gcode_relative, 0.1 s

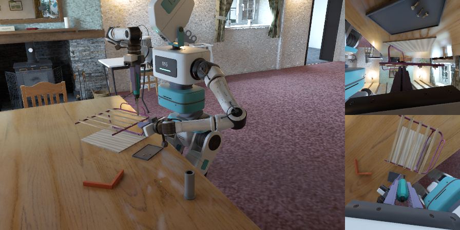R 364 55 1089, 0 0 -100, -87 -50 0, 28. L 362 74 891, 0 -97 -25, 99 5 -16, 2. Base. Camera 1086 1335 1477, -56 -76 -35, -80 60 -2

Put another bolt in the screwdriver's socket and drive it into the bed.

T1 G91 G1 X0.0 Y0.2 Z-1.4 A0.0 B0.0 C0.0 S0.0
T2 G91 G1 X0.0 Y-0.4 Z1.9 A-1.3 B-2.5 C-0.3 S0.0
